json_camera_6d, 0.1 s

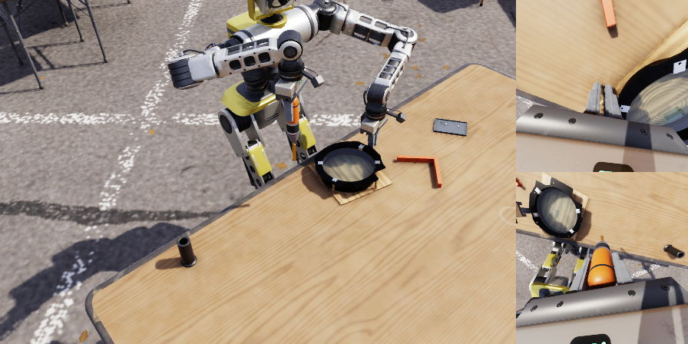R 97 -166 1386, 8 72 69, -44 64 -63, 36. L 399 -100 1736, 7 72 69, -61 58 -54, 8. Base. Camera 1188, -8 -73 -68
{"right": {"position": [0.097, -0.166, 1.386], "rotation": [0.893, 0.255, -0.370, -0.443, 0.642, -0.626], "gripper": 0.036}, "left": {"position": [0.399, -0.100, 1.736], "rotation": [0.793, 0.377, -0.479, -0.605, 0.581, -0.544], "gripper": 0.008}, "base": [0.000, 0.000, 0.000]}

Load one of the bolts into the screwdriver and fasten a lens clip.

{"right": {"position": [0.097, -0.167, 1.385], "rotation": [0.893, 0.255, -0.370, -0.443, 0.642, -0.626], "gripper": 0.026}, "left": {"position": [0.398, -0.100, 1.736], "rotation": [0.790, 0.355, -0.500, -0.605, 0.578, -0.547], "gripper": 0.009}, "base": [0.000, 0.000, 0.000]}
